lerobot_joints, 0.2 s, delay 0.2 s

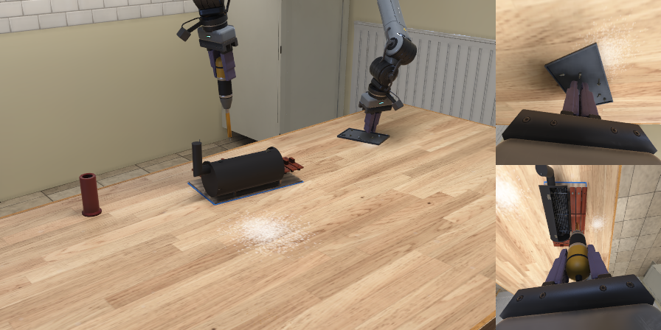R joints 73 78 -110 131 -54 -17 41, 263 -294 302, -1 21 -98, -100 -4 0, 35. L joints 30 34 -75 66 -62 -31 -87, 294 278 36, -24 8 -97, -30 -95 0, 8. Torso joints 662. Base. Camera 1435 -1183 647, -71 59 -38, 64 77 -1
{"right_j1.pos": 72.6, "right_j2.pos": 78.5, "right_j3.pos": -109.6, "right_j4.pos": 130.9, "right_j5.pos": -53.9, "right_j6.pos": -16.9, "right_j7.pos": 41.4, "right_grip.pos": 38, "left_j1.pos": 29.7, "left_j2.pos": 34.1, "left_j3.pos": -75.4, "left_j4.pos": 65.9, "left_j5.pos": -61.8, "left_j6.pos": -31.5, "left_j7.pos": -87.1, "left_grip.pos": 8, "t1.pos": 662.2, "forward.pos": 0.0, "left.pos": 0.0, "turn_left.pos": 0.0}

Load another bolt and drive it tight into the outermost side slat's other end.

{"right_j1.pos": 66.2, "right_j2.pos": 84.9, "right_j3.pos": -113.2, "right_j4.pos": 128.7, "right_j5.pos": -47.4, "right_j6.pos": -23.0, "right_j7.pos": 31.9, "right_grip.pos": 0, "left_j1.pos": 29.7, "left_j2.pos": 33.4, "left_j3.pos": -75.7, "left_j4.pos": 64.4, "left_j5.pos": -61.0, "left_j6.pos": -31.4, "left_j7.pos": -87.8, "left_grip.pos": 9, "t1.pos": 662.5, "forward.pos": 0.0, "left.pos": 0.1, "turn_left.pos": 0.0}
